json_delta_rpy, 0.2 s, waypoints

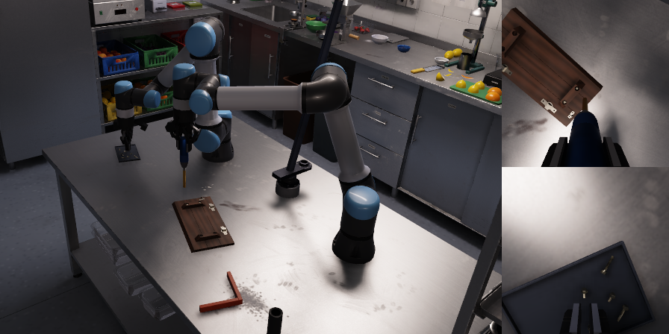R 404 -640 809, 0 1 -100, 67 74 1, 8. L 408 -147 1031, 1 1 -100, 41 -91 0, 32. Camera 1267 1269 1892, -56 -67 -50, -79 62 5

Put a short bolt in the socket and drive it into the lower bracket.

{"right": {"position": {"x": 0.0, "y": -0.9, "z": -8.0}, "rotation": {"roll": -0.6, "pitch": -0.2, "yaw": 0.1}, "grip": 0.10}, "left": {"position": {"x": 0.0, "y": -0.1, "z": 0.9}, "grip": 0.26}}
